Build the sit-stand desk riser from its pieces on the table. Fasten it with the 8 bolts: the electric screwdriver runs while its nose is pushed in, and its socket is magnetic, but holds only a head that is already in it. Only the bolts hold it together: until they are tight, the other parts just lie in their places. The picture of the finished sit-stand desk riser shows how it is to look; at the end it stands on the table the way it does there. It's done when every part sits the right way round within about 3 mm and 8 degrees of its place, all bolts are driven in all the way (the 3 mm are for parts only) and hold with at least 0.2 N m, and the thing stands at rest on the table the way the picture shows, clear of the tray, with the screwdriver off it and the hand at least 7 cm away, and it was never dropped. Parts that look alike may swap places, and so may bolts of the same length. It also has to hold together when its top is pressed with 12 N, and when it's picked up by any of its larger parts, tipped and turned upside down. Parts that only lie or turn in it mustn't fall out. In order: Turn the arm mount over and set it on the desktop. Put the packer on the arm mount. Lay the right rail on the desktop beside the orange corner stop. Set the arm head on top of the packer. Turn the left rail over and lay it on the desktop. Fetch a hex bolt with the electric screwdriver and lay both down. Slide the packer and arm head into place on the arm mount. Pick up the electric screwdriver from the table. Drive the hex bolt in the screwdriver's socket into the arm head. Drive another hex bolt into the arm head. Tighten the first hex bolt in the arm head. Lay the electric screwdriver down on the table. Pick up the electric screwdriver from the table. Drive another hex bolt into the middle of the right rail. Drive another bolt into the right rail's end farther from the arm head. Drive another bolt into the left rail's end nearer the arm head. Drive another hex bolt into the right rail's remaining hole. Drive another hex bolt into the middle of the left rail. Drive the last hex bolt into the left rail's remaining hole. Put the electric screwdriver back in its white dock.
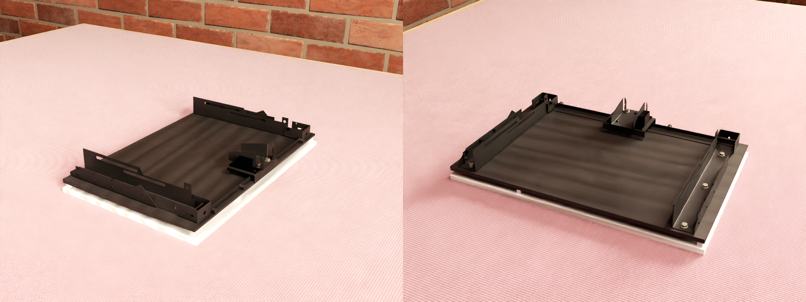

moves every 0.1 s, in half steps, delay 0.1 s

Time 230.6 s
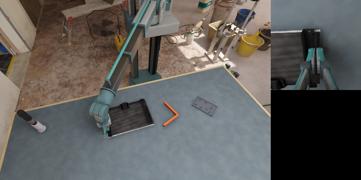C552 R456711336497600500405497468002e463649361

R494514525502500498500
R492522529
R494526525
R496526517
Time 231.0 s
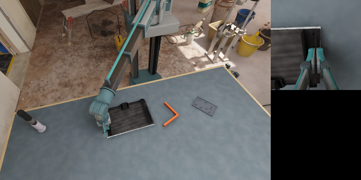C552 R455712339497600501405498468002e462651363

R497524508
R499522506
R498518502
R500514500
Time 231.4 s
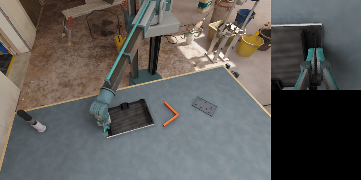C552 R454716341498600501405498468002e461654365

R502510500
hold
hold
hold
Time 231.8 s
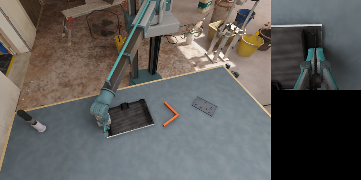C552 R455717341498600501405498468002e461655365

R500506502
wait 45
R500506502500500500514
R500506502500500500505
hold
hold
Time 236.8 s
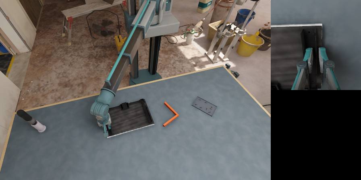C552 R455718342498600501405498468011e461656365

hold
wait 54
R500496500
R500488498
R500472498
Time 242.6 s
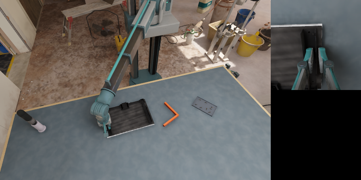C552 R455718342498600501405498468011e461656365

R500454498500500500505
R484446504494502503500
R460450514482506505511
R427462523469512509500
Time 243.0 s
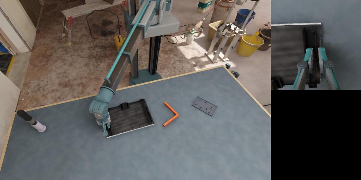C552 R454713341497600500405498468011e461651366

R401474528457516508508
R383482531449518509500
R372484535445518510506
R368486535443518508500
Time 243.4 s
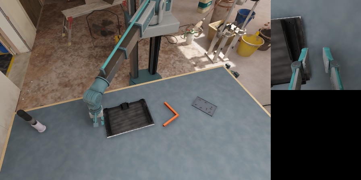C552 R441707345493598481403488477029e452647379

R370486535443516508506
R371488533442516506500
R371490531442516504505
R371490533442516504500
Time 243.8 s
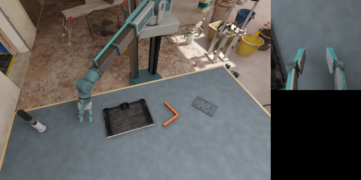C552 R420704349486587453403479490043e438650399

R372486535442516502506
R372484539441514500500
R371486541441512500506
R369484541439512499500
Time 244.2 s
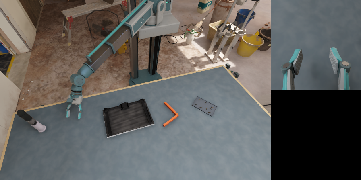C552 R398701355480566428403478507058e420660420

R368484539439512499506
R370482539441510496500
R372486539441508496506
R374488538441506496500
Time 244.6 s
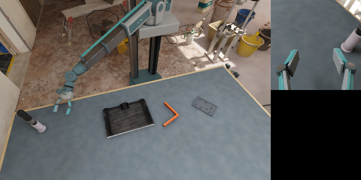C552 R380698360477544413403483517069e408668429

R372488539439506497504
R377488532441504496500
R384486519447502496500
R409488499459502498500
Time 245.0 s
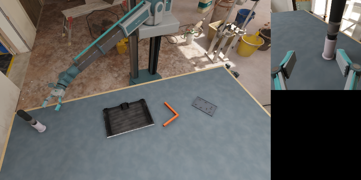C552 R360696367475516404403492524080e390681438

R440490474
R469494468
hold
hold
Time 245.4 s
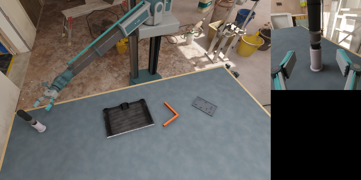C552 R348694365475499403403497525080e379688437

hold
hold
R500500498
hold
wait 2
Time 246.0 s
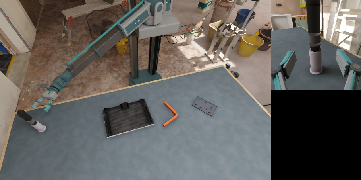C552 R348694364475499403403497526080e379688435

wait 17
R499500496
R498500488
R494500471
R491500449
R486500433500500500491
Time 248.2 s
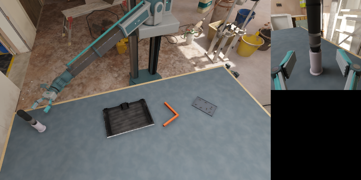C552 R348694362475499403403497525080e378688434

R485500427
R486498429500500500486
R488498433
R490498445
